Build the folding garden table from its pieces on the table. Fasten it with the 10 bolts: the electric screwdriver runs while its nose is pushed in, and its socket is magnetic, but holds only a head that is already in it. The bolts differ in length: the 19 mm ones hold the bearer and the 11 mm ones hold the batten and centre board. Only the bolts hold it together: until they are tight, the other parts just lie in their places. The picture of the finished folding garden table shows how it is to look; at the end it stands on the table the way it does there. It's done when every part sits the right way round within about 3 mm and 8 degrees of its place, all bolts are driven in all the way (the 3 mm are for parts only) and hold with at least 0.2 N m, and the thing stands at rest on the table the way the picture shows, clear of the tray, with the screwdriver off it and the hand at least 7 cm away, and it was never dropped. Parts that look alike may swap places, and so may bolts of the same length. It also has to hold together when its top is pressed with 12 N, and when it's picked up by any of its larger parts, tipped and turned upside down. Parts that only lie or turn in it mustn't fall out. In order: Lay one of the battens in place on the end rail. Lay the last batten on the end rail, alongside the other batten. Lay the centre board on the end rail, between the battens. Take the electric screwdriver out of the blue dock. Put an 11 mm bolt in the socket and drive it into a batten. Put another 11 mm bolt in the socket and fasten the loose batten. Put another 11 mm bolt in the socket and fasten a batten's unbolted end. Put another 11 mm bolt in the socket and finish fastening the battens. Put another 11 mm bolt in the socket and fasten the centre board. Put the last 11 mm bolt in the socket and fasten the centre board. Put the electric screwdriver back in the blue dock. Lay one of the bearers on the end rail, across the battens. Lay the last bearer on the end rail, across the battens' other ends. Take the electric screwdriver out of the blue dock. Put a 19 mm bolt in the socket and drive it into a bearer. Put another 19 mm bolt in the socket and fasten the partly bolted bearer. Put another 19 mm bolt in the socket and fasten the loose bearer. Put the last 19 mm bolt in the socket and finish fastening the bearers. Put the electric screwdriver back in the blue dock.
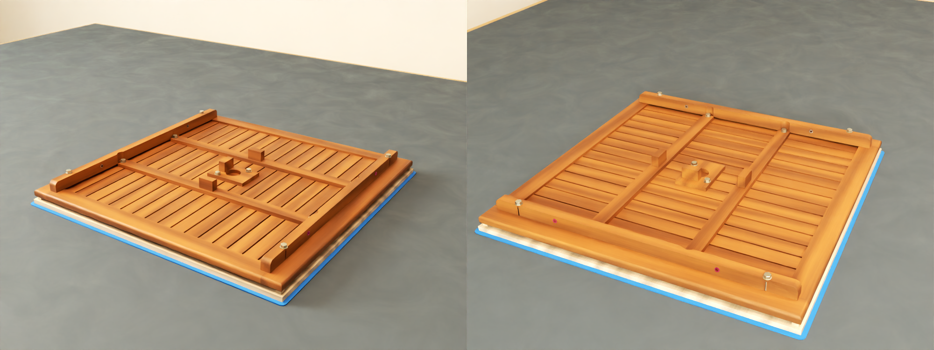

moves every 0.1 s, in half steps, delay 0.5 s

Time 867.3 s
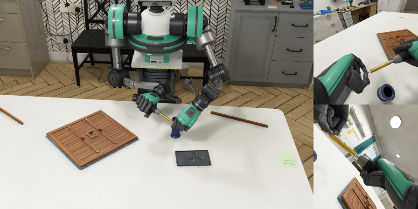C532 R480725584444564447483429432000t535565602i520538569m506535570r491530565l479529564e446726681 L519727568466587535561492579000t517461606i519448608m506456564r490457557l478458551e577705646

hold
Rr499511489
L500498500
Rl499512484
hold
Ri500506487m499508487
hold
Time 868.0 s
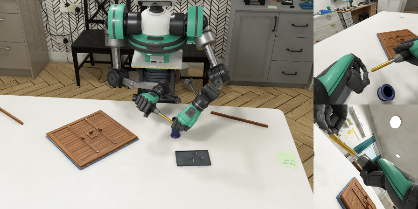C532 R479725584444563447483429432000t535565602i520538569m506535570r491530565l479529563e446726681 L519727568466587535561492579000t517461606i519448608m506456564r490457557l478458551e577705647

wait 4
Rm500508487
hold
hold
hold
Rm501508487
hold
Rt498504497
hold
hold
Rt498504498
hold
Rr500511489
hold
hold
Rm500507487
Rr499511489
hold
hold
hold
R502498501502502497500
R503500502510504492500
R507504504516506486500
R507504507520506484500t499503498m499508487e513494487
R507504507521506483500r498511489e504490476
R510506507525506480500e505488470
R513508506525508480500e511486472
R511504502516506486500l499512485
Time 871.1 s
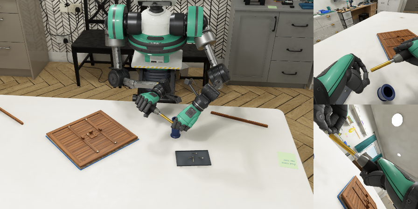C532 R480726584445567450480432430000t535565602i520538569m506535570r491530565l479529563e447726681 L519727568466587535561492579000t517461606i519448608m506456564r490457557l478458551e577705646

R507498497e499490480
R504498498m500508487
Re488492482
Rt499504498
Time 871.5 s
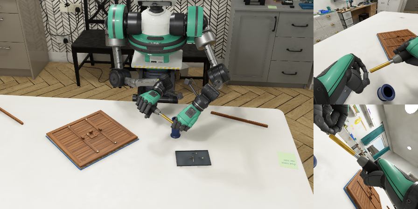C532 R482728586452580464469446421000t535565602i520538569m505535570r491530565l479529563e449724677 L519727568466587535561492579000t517461606i519448608m506456564r490457557l478458551e577705646

R501498498500500500500m501507487e485492483
R499496497494498506500r499511489e479492481
R497494493488496511500
R497492493484494514500 L499498502
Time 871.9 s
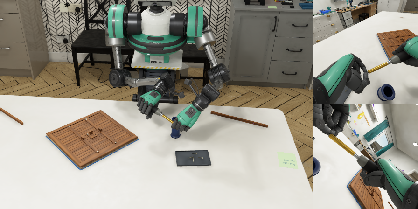C532 R483729586454583468466451420000t535565602i520538569m505535570r491530565l478529564e449722673 L520727568466587535561492579000t517461606i519448608m506456564r490457557l478458551e577705646

R497492493481494514500
R497492493481494514500
R496492495483494515500r500511490
R498492496484494514500
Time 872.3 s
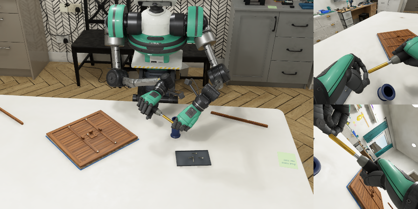C532 R483728585453581465468448421000t535565602i520538569m506535570r491530565l478529564e446721670 L520727568466587535561492579000t517461606i519448608m506456564r490457557l478458551e577705646

R499492494482494512500l499512484
R499492494482494512500r499511489
R499490494481494514500
R499490494481494514500
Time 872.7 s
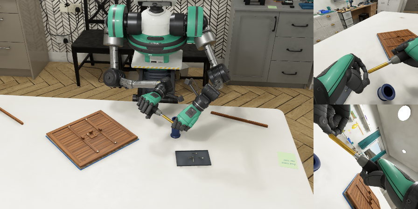C532 R482727583447571454477435427000t535565602i520538569m506535570r491530565l478529564e442721670 L520727568465587535561493579000t517461606i519448608m506456564r490457557l478458551e577705646

R499490494481494514500
R499490494484494514500
R498490496484494514500
R498490496484494514500e485490490
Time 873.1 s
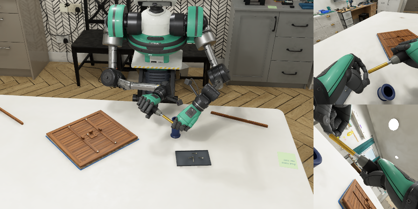C532 R482725582443559443487425435000t535565602i520538569m506535570r491531566l478529564e439720669 L520727568466587535561492579000t517461606i519448608m506456564r490457557l478458551e577705646

R499490497482494512500t498504497m500508487
R500488496481494514500
R501490498481494514500i501506487
R502490497484494514500
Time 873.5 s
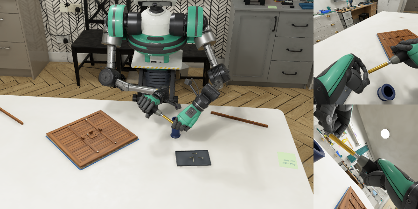C532 R481723580440547435496418444000t535565602i520538569m506535570r491530566l478529564e436720669 L520727568466587535561492579000t517461606i519448608m506456564r490457557l478458551e577705646

R502490497484494514500
R501488498482494512500
R500490500484494511500r498511489
R500492500490496508500 Li501504497
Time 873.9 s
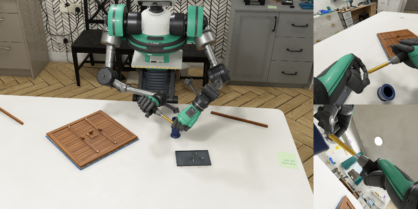C532 R481721579440533427507411454000t535566602i520538569m506535570r491531566l478529564e434718667 L520727568466587535561492579000t517461606i519448608m506456564r490457557l478458551e577705646

R500496500 L500500500t500497499
L500498500
hold
Rt499503498i500506487r499511489
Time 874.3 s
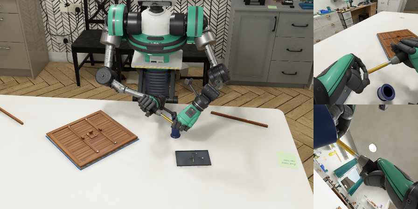C532 R481718578440515421518407468000t535566601i520538569m506535570r491530566l478529564e432717666 L519727568466587535561492579000t518461606i519448608m506456564r490457557l478458551e577705647

hold
hold
L502500501
hold
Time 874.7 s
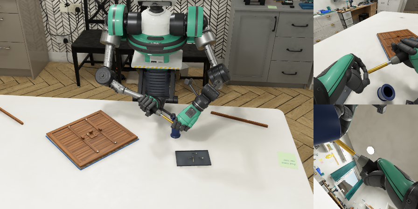C532 R481717578441511420521407471000t535566601i520538569m506535570r491530566l478529564e432716665 L519727568466587535561492579000t518461606i519448608m506456564r490457557l478458551e577705646

hold
Rl500512484 L500498500
hold
Rm499508487
Rt498503499
hold
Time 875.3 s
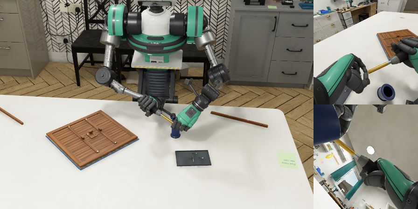C532 R481717578441511420521407471000t535565601i520538569m506535570r491530566l478529564e432716665 L519727568466587535561492579000t518461606i519448608m506456564r490457557l478458551e577705647

R501500503504500498500
R501502503510502492500
R501506503516504489500
R501506503519504486500m500507487l499511484
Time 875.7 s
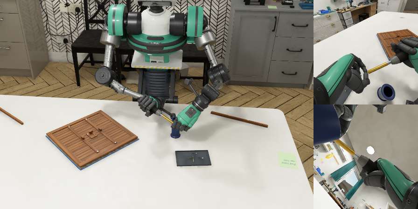C532 R481717578441511420521407471000t535565602i520538569m505535570r491530566l479529564e432716665 L519727568466587535561492579000t518461606i519448608m506456564r490457557l478458551e577705647

R501506503518504488500
hold
R501500503
R501498503501500498500m501508487
hold
